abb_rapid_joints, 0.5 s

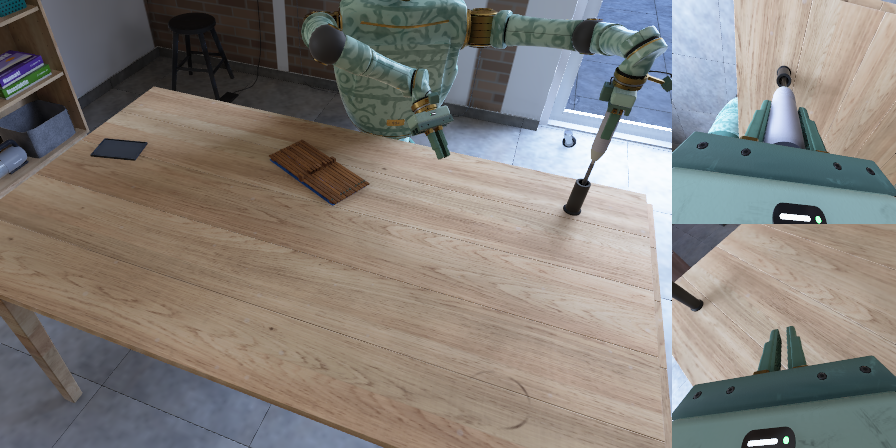R joints 123 4 -116 121 64 -83 -43, 487 73 143, 70 31 -64, 41 -91 0, 10. L joints 118 55 -85 67 144 -139 -52, 577 444 264, 0 0 -100, 88 -47 0, 36. Torso joints 213. Base. Camera 1616 -291 948, -73 5 -68, 6 100 1
T_ROB_R: MoveAbsJ [122.9,3.7,-115.9,121.3,63.8,-82.8,-43.2], vmax, fine, tool0;
T_ROB_R: g_MoveTo 9.6;
T_ROB_L: MoveAbsJ [118.0,54.6,-85.1,67.4,144.4,-138.6,-52.1], vmax, fine, tool0;
T_ROB_L: g_MoveTo 36.0;
Set_torso [213.4];
Set_base [0.0,0.0,0.0];

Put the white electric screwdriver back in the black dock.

T_ROB_R: g_MoveTo 9.8;
T_ROB_L: MoveAbsJ [108.9,57.4,-81.6,72.5,135.3,-129.0,-56.9], vmax, fine, tool0;
T_ROB_L: g_MoveTo 26.0;
Set_base [0.1,0.2,0.0];
